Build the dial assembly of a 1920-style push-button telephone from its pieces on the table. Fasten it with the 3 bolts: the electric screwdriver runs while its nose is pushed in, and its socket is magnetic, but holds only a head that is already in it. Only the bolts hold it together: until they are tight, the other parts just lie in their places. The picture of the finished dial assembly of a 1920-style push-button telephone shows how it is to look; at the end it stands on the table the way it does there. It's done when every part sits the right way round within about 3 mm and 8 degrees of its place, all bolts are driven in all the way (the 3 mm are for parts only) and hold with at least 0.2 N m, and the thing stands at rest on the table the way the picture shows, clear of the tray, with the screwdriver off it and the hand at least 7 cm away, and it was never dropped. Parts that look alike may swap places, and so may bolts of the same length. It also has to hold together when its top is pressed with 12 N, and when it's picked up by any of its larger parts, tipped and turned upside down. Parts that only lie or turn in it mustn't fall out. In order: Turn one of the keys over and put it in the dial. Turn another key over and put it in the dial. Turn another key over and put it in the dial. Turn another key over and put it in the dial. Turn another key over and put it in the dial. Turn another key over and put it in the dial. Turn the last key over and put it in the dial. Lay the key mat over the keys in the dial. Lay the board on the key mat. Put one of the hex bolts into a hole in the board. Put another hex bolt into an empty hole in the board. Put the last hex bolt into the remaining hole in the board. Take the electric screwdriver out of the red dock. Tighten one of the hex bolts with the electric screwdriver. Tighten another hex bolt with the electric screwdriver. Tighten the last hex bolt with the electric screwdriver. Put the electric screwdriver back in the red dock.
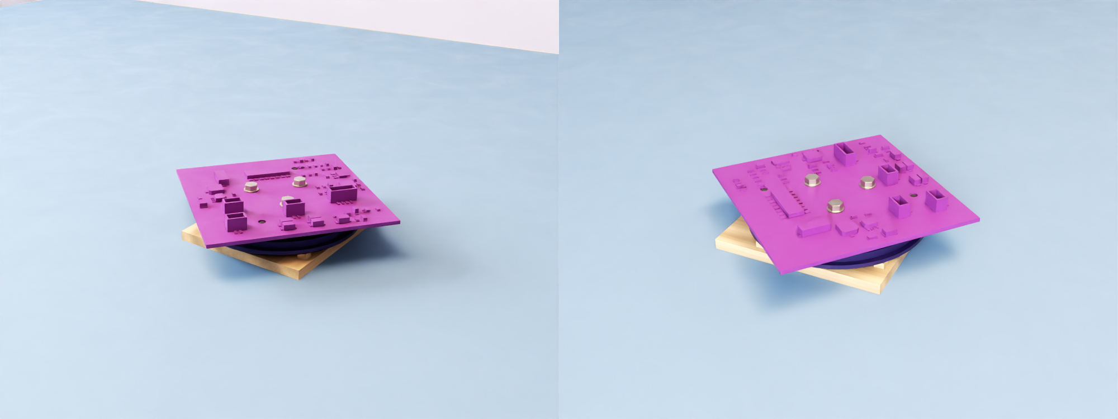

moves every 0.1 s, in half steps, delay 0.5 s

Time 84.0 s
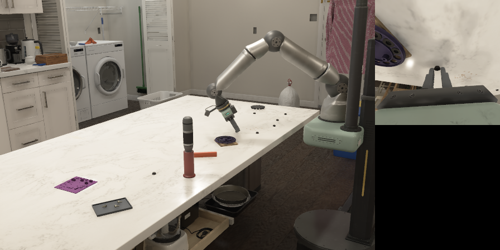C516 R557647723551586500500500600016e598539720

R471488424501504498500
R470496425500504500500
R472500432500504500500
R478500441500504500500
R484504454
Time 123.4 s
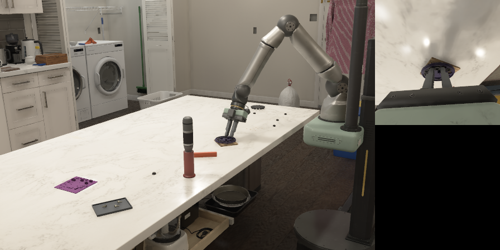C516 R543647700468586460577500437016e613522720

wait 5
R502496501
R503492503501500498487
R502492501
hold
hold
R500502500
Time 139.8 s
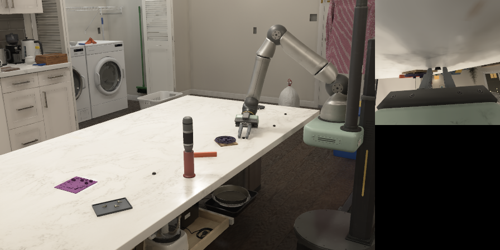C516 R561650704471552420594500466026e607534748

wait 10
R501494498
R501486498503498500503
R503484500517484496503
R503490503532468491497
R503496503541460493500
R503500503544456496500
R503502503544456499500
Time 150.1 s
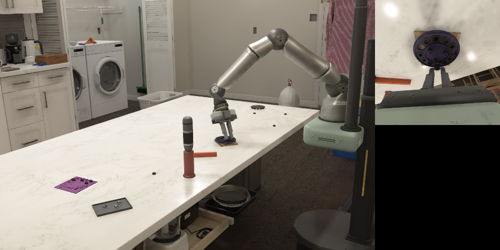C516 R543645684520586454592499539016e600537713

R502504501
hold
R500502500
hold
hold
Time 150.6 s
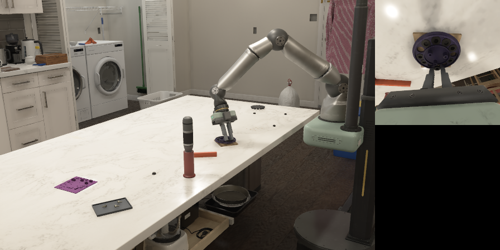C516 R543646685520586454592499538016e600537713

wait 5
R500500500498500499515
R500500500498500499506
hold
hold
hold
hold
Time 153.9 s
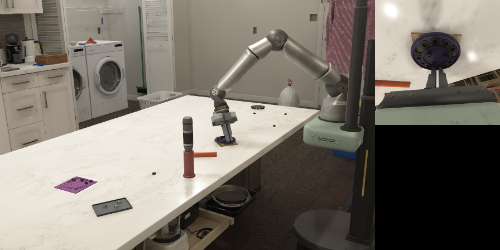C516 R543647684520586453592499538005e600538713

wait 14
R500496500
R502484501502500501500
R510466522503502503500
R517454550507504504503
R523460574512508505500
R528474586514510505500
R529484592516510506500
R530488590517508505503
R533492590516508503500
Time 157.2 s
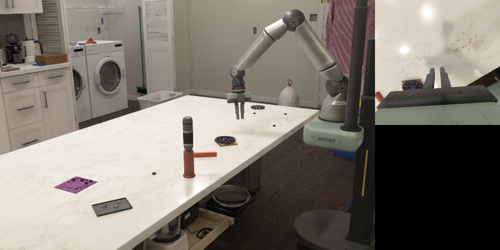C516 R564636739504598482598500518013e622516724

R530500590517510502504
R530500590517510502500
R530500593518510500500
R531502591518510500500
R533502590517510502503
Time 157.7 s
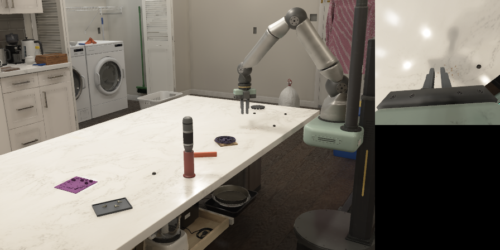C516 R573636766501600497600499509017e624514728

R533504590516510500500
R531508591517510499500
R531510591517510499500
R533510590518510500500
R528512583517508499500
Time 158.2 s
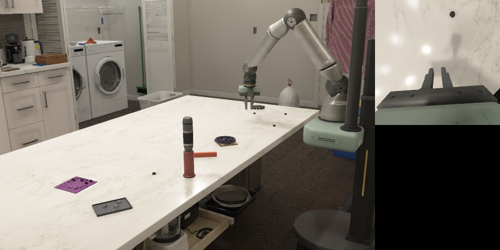C516 R582636791500599513600500499021e624515732

R523516574514506499505
R518524553510506501500
R510528528506504500497
R502520510
R500508503
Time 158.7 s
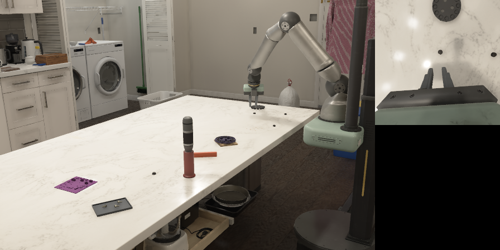C516 R592639815504596528599499490021e619520740

hold
hold
hold
hold
hold
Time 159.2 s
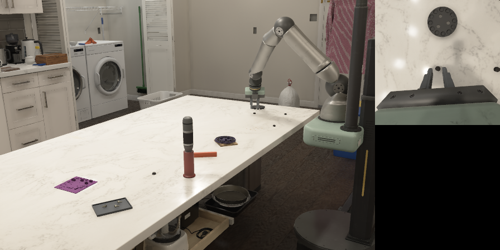C516 R594644823505594533599499487024e615525744

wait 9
R500504500
R500516500
R499524502
R499522502
R500518500
R501516498
R500514500
R500512500
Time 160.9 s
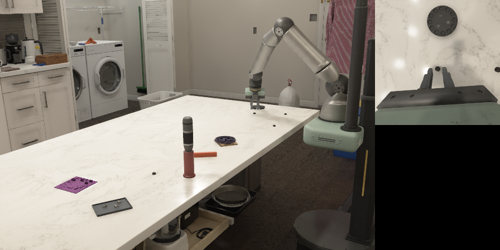C516 R594646823505594533599499487024e614526745

R500508500
R500506500
hold
hold
hold
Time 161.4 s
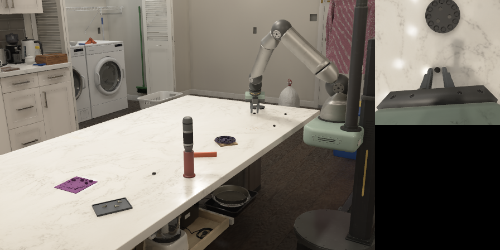C516 R594651823505594533599499487024e612529747

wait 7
R500502500
R502500501500500500497
hold
R500500500500500500497
hold
R500500500500500500497
hold
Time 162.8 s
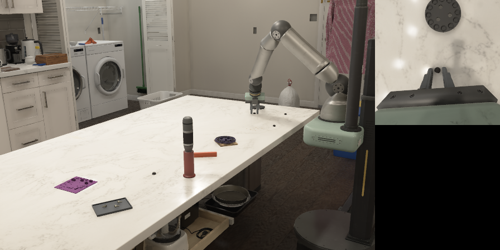C516 R594652823505594533599499487020e612529747

R500500500500500500497
hold
R500502500500500500497
hold
R500500500
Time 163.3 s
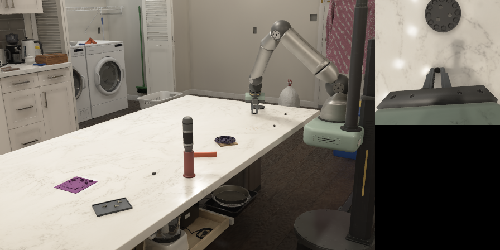C516 R594652823505594533599500487014e612529747

R500498500
R499492502
R500484500
R500480500
R500488500
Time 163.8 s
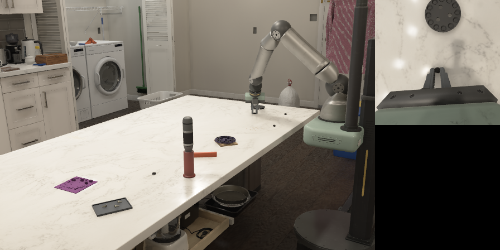C516 R594652823505594533599499487013e612529747

hold
hold
hold
hold
hold
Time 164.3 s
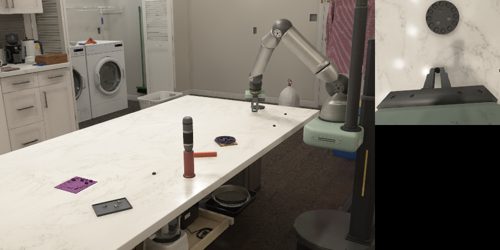C516 R594648823505594533599500487013e613527746

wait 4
R498490493
R495474485494498500500
R489468464486496501500
R481472440477496501500
R472482422472494502500
R471488421472494502500
R472494420472494502500
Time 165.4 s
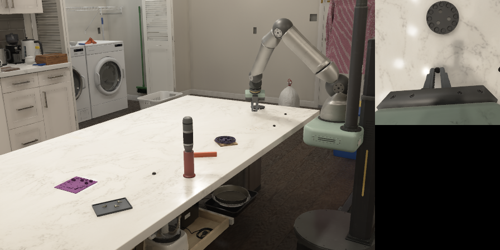C516 R594646821504595531599499488013e615525745

R471496418469494502500
R472496417467494501500
R470496415470494501500
R470498415470494501500
R471500418470492501500
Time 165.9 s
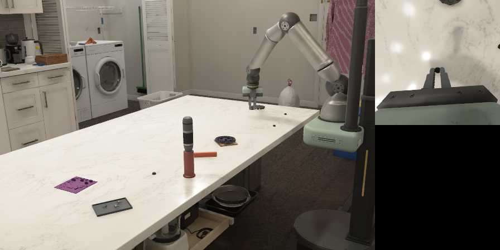C516 R586641801501600508600499493013e622519743

R471498418469492499500e487510502
R472496417469494499500
R469498417470494498500
R470502415470494498500
R469504417470494498500
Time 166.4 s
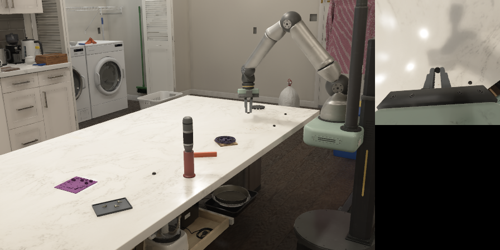C516 R578640779500598479600500500013e622519745

R474504421470494498500
R474504421470494498500
R472502417470494498500
R472504417470494498500
R471504418470494498500
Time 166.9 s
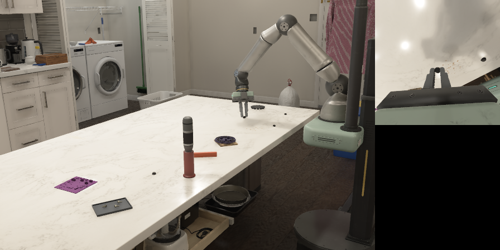C516 R569640755504588452600499506013e617524746

R472508420471494496500
R475512419471494496500
R477522424473494495500
R479536433477496496500
R484536454483498498500
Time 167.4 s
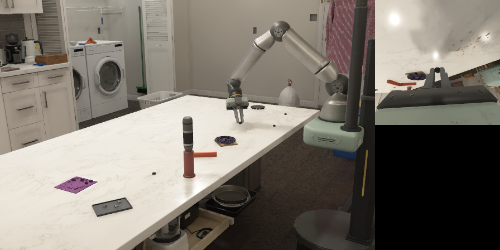C516 R560641733509571430599500513013e609532748

R495522482
R500512497
R502508501
R502508501
R502506501e495504493
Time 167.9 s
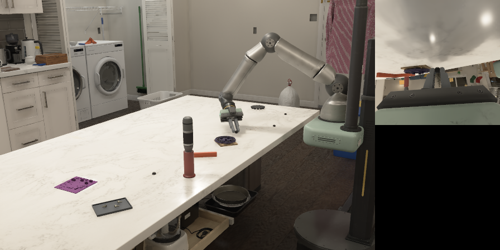C516 R554648714515553416598500518013e599546750

R502506501
R503506500501500498515
R501506498501500498513
hold
hold
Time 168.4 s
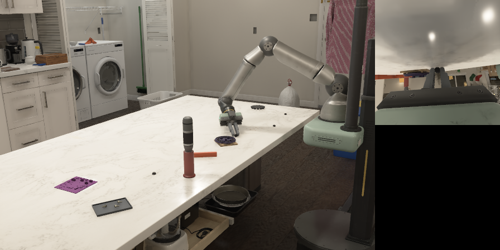C516 R554650714515552416598500518013e598547750

hold
hold
hold
hold
hold
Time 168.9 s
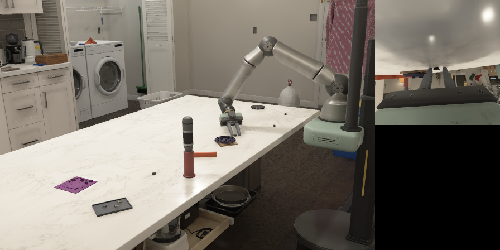C516 R554650714515552416598500518025e598548750

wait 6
R498502499
R498492499
R500484500506496502503
R503484500520480507503
R502492501533464511503
R500498503539456513503
R502500504538456517497
R502502504537456522497
R500504503533460521500
R499506502521476513497
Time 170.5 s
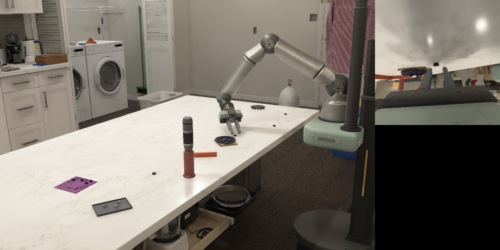C516 R555647714524564427595500532026e599543743

R502508501
R500508503
R500506500
R498504499
R498504499
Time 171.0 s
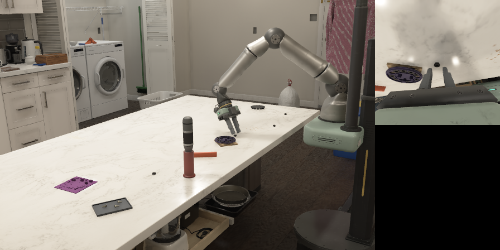C516 R555648715533586461578499563023e601536728

R500504500
R500502500
R500502500
hold
hold
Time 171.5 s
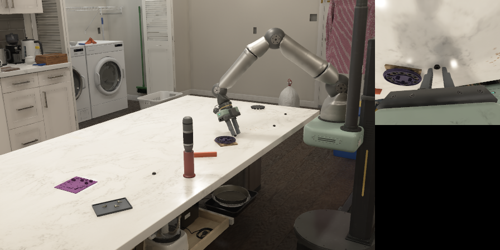C516 R555650715533586461577499563023e600537728

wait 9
R500500500500500500497
hold
R500500500500500500497
hold
R500500500500500500497
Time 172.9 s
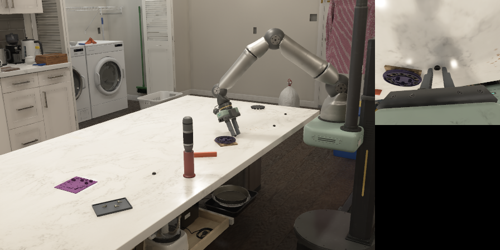C516 R555650715533586461577499563023e600537728

hold
R500500500500500500497
hold
R500498500
R500496500
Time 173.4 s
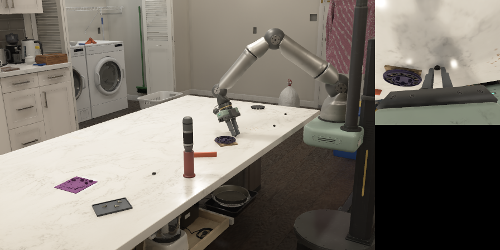C516 R555650715533586461577499563016e600537728

R500490500
R500482500
R500482500
hold
hold
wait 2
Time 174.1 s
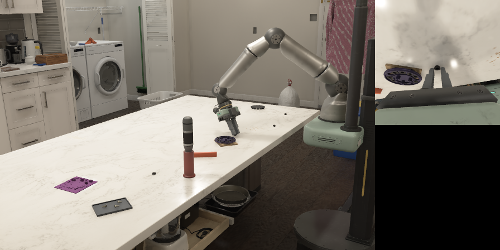C516 R555648715533586461577499563016e601536728

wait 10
R498490499499500502492
R500474494499500502492
R494464479500496500492
R483466456500492500500
R476478439500488500500
R476490431500488500500
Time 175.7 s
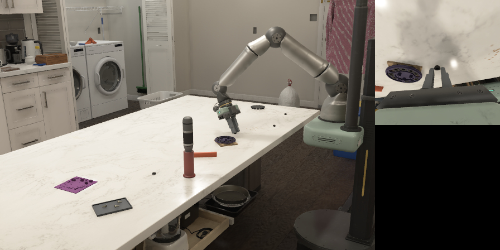C516 R555647715533586461577499563016e602535728

R477496432500488500500
R478498441500490500500
R481500452500492500500
R488504463500494500500
R493504478500496500500
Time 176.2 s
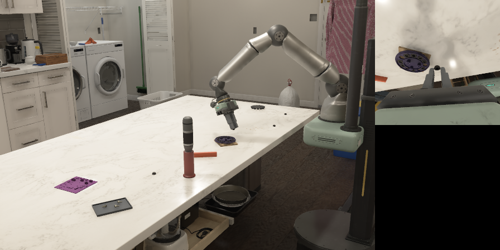C516 R550639705535586463573500568016e602535722

R497502492
R498500499
R500500500
hold
hold
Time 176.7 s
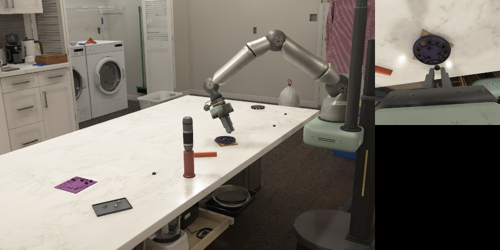C516 R545639691538586467567499574016e598539716

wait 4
R500502500
R507512495
R512522489
R515524486
R513522488
R507516492
R500510497
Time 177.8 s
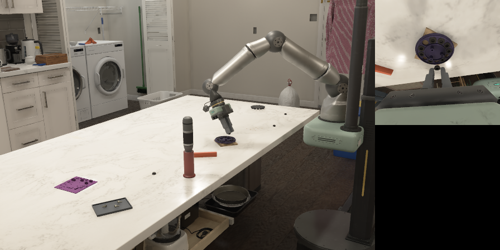C516 R545640691538586467567499574016e598539716

R498506499
R498504499
R500504500
R500504500
R499502502
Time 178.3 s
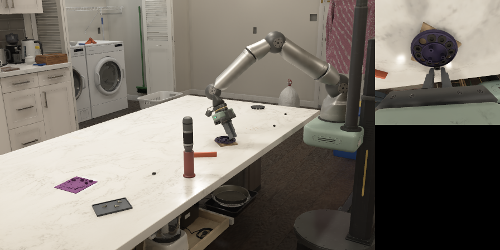C516 R548645688538586467567499574016e597540715

R499502502
R499502502
R499502502
hold
hold
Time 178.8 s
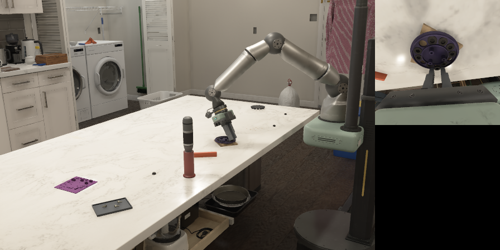C516 R548647688538586467567499574016e597541715

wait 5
R500500500500500500515
R500500500500500500505
hold
hold
hold
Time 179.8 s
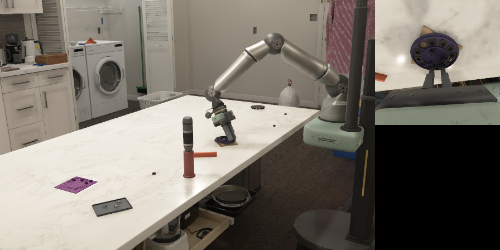C516 R547647688538586467567499574016e597541715

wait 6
R501496498
R501492498500500500487
R501492498
hold
hold
hold
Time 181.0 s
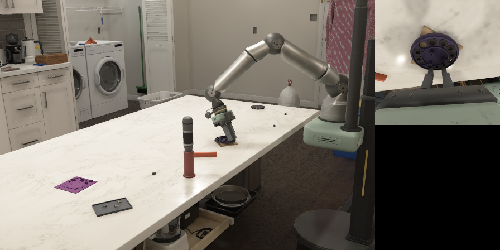C516 R547647688538586467567499574021e597541715

R500504500
R500508500
R500508497
R500508497
R500506500
hold
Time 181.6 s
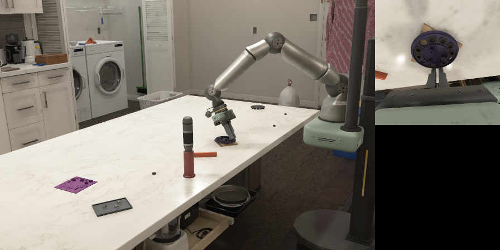C516 R548646688538586467567499574006e597541715

R502504501
hold
hold
hold
hold
